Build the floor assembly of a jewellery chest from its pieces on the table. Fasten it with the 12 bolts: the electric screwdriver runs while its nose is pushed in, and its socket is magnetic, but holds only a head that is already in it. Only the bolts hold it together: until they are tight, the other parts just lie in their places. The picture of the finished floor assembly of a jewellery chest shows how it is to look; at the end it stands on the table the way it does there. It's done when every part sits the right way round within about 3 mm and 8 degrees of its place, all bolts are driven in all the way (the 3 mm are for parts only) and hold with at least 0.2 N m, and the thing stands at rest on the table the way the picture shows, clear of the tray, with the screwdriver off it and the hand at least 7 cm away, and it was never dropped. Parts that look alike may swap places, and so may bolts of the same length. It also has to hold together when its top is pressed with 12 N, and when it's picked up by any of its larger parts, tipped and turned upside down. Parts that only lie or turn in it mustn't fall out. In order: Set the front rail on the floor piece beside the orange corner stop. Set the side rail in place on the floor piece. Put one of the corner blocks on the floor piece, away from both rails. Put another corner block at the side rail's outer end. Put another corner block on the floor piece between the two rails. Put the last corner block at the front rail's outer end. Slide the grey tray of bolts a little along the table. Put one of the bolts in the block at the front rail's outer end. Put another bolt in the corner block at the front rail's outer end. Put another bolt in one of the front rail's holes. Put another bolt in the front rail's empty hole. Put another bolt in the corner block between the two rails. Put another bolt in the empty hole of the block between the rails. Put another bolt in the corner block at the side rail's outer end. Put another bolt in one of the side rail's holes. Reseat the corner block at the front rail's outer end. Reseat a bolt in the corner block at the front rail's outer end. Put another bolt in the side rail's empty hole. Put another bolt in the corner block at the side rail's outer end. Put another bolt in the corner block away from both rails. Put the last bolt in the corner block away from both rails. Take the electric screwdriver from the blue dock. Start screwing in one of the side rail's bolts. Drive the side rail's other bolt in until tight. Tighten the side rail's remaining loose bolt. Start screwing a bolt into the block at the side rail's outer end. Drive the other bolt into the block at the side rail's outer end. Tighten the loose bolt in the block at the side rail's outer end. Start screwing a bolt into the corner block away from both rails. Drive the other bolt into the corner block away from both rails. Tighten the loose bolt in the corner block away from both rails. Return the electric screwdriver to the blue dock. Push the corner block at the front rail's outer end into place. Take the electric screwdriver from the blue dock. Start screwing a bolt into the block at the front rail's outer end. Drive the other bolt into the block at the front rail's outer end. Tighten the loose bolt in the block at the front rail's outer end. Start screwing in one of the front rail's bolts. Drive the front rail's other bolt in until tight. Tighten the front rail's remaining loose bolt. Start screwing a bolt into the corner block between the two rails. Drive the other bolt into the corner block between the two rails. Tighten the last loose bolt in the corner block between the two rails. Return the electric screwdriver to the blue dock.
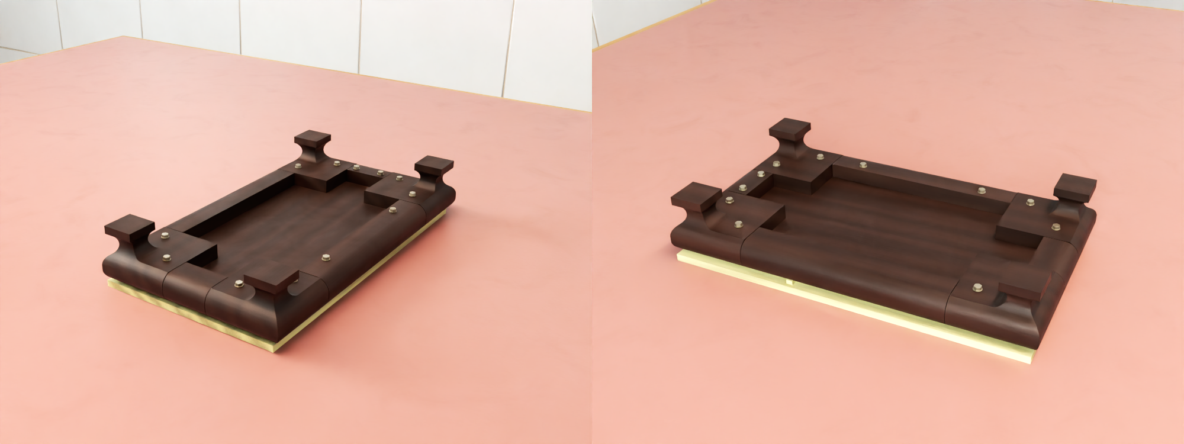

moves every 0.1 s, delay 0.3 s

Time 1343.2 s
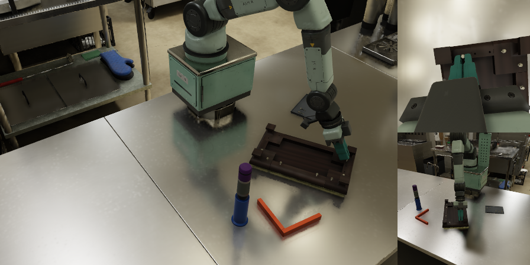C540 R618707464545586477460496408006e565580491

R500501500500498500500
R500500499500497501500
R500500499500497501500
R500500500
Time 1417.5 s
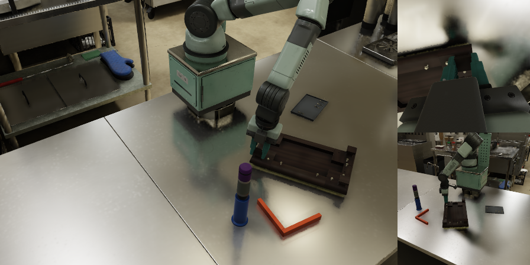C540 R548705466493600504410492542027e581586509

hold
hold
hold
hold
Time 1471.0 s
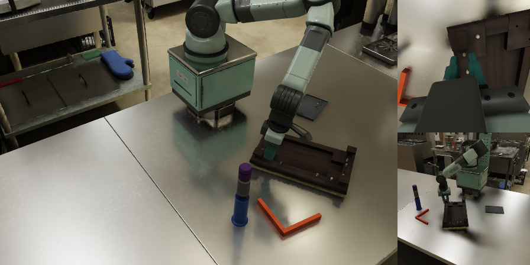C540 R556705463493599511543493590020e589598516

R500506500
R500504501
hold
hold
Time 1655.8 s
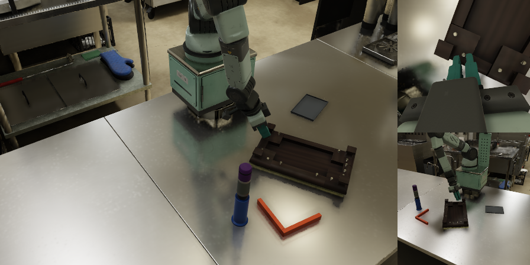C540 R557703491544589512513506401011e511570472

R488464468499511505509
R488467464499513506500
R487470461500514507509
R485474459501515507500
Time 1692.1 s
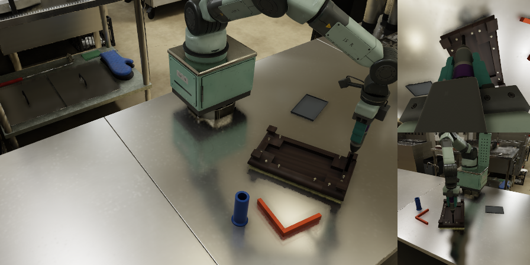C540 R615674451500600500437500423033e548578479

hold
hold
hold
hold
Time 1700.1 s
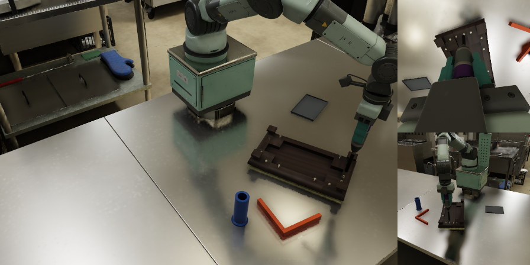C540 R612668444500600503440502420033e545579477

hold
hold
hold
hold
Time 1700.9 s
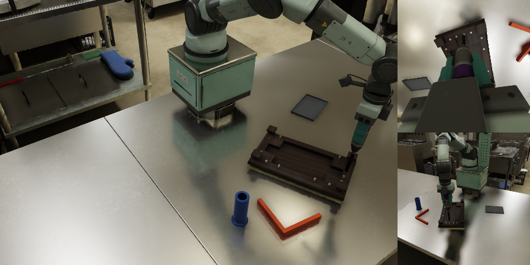C540 R612668444500600503440502420033e545579477

hold
hold
hold
hold
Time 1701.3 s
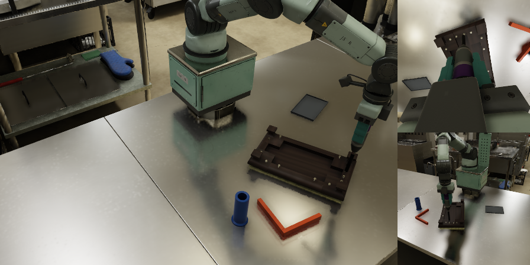C540 R612668444500600503440502420033e545579477

hold
hold
hold
hold
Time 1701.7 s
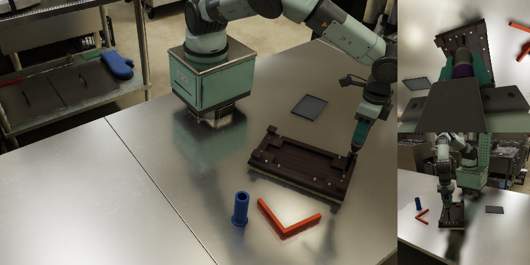C540 R612668444500600503440502420033e545579477

hold
hold
hold
hold
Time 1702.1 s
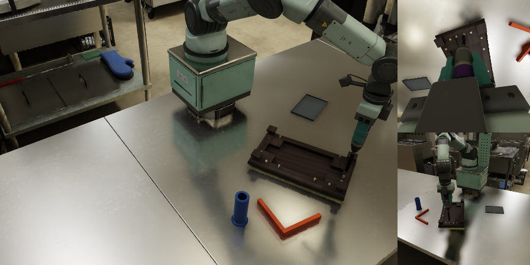C540 R612668444500600503440502420033e545579477

hold
hold
hold
hold
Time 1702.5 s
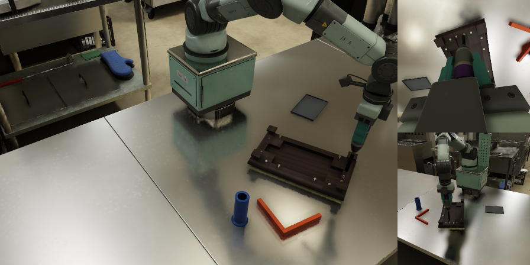C540 R612668444500600503440502420033e545579477

hold
hold
hold
hold
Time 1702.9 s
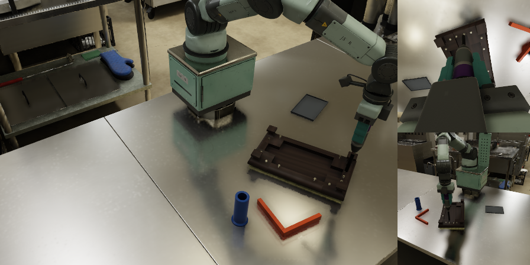C540 R612668444500600503440502420033e545579477

hold
hold
hold
hold
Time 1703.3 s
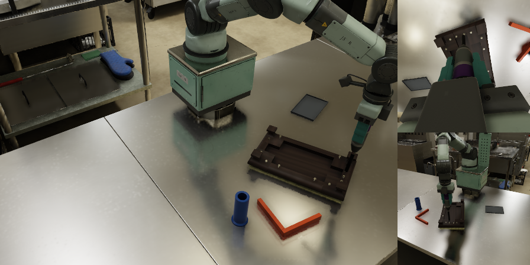C540 R612668444500600503440502420033e545579477

hold
hold
hold
hold
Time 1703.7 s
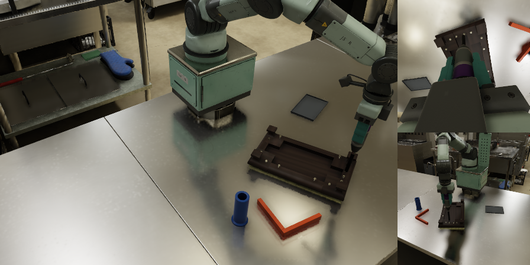C540 R612668444500600503440502420033e545579477

hold
hold
R500500500
R500503499
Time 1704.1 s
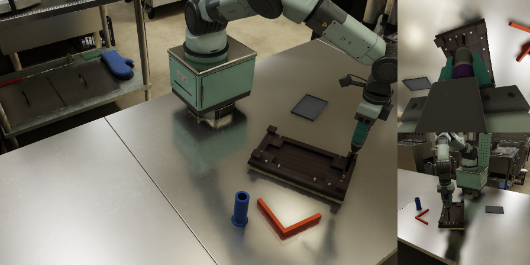C540 R612668444500600503440502420033e545579477

R499505499
R499507499
R499508500e499505496
R499506500
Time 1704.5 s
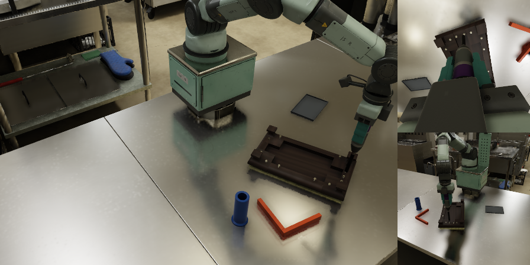C540 R612669444500600503440502420033e545579477

R500503500
R500501501499500500500
R500500501
hold
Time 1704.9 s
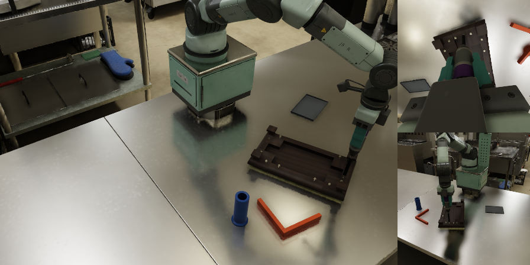C540 R612672444500600503440502420033e545581476

R500500501
R500500501499500500500
R500500501
hold
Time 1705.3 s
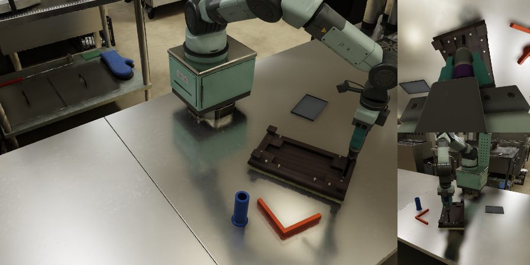C540 R612672444500600502440501420033e545581476

R500500500
R500500500
R500501501499500500500
R500502501
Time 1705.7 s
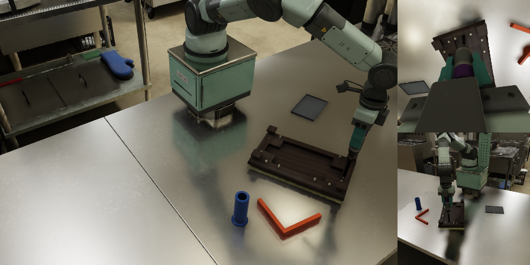C540 R612673445500600501440500420033e545580476

R500502501
R499504501
R499505501
R499505500
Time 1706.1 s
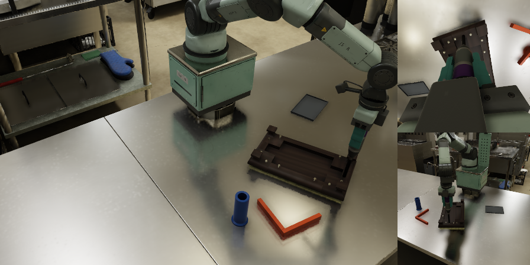C540 R612673445500600500440500420033e546580477

hold
hold
hold
hold
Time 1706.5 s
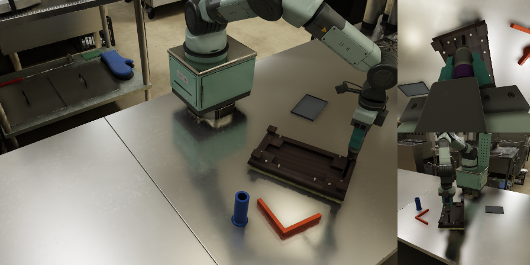C540 R612674445500600500440500420033e546580477

R500504501
hold
hold
R499504500
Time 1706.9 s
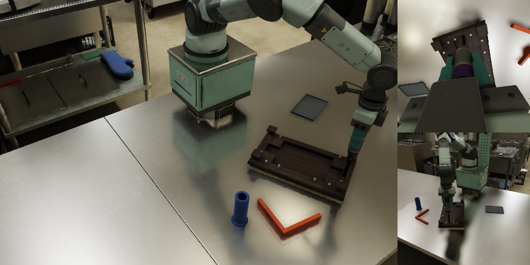C540 R612674445500600500440500420033e546580477

hold
hold
hold
hold
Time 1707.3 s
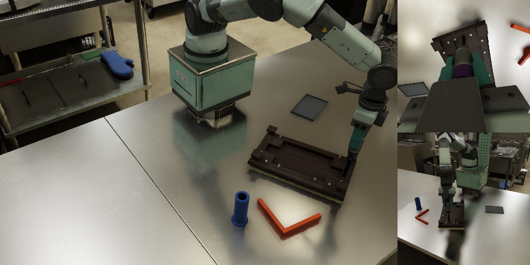C540 R612674445500600500440499420033e546580477

hold
hold
hold
hold
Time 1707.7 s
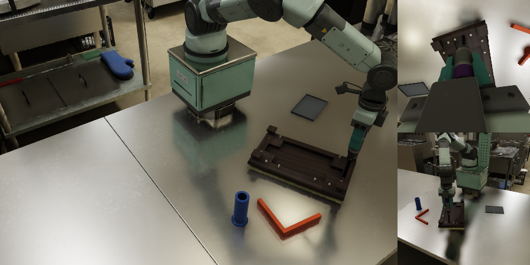C540 R612674445500600500440499420033e546580477

R499504500
hold
R499505500
hold
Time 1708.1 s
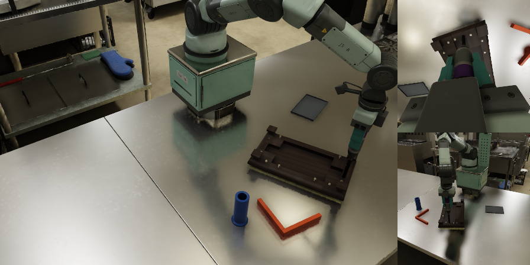C540 R612674445500600500440499420033e546580477

R499505501
hold
hold
hold
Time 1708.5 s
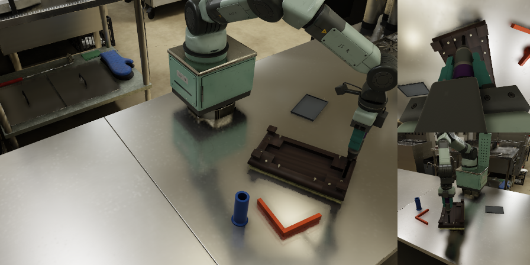C540 R612675445500600500440500420033e546580476

R499505500
hold
hold
hold
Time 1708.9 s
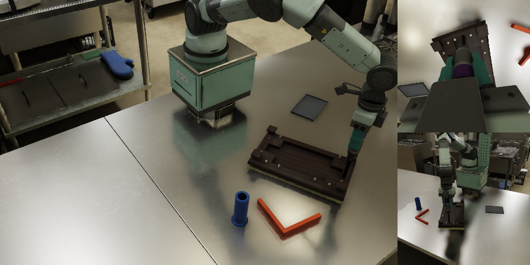C540 R612675445500600500440500420033e546581476

hold
hold
R499505501
hold
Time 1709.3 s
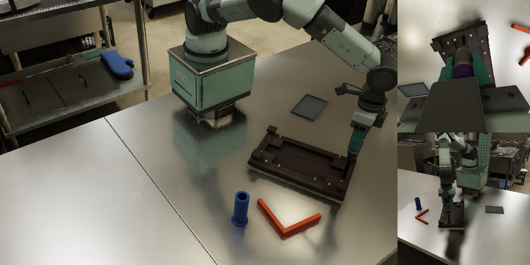C540 R612675445500600500440500420033e546581476

hold
hold
hold
hold
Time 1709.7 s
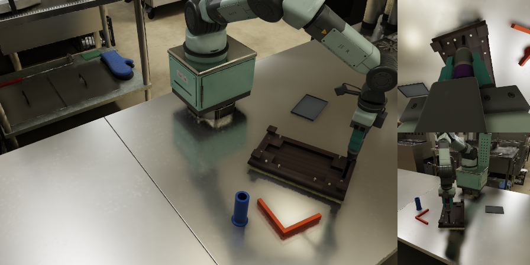C540 R612675445500600499440499420033e546581476

hold
hold
hold
hold
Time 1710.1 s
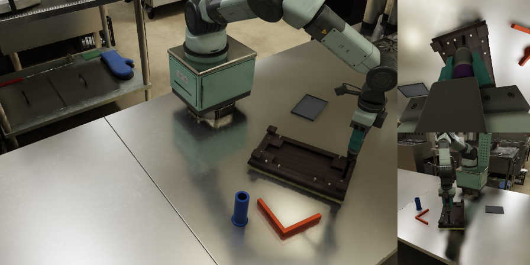C540 R612675445500600499440499420033e546581476

hold
hold
R499505500
hold
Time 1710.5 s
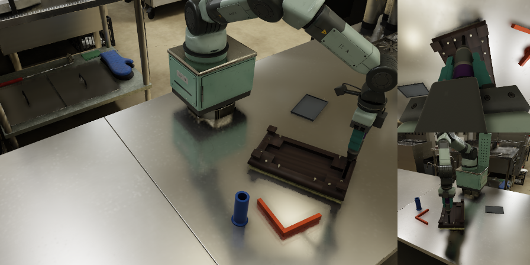C540 R612675445500600499440499420033e546581476

hold
hold
hold
hold
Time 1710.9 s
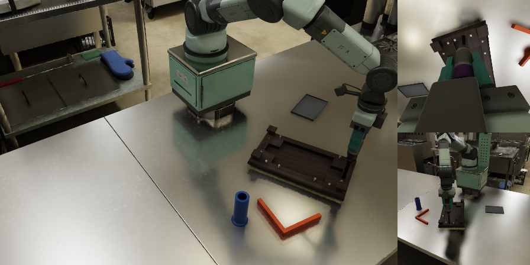C540 R612676445500600500441500419033e546581476

hold
R499505501
hold
hold
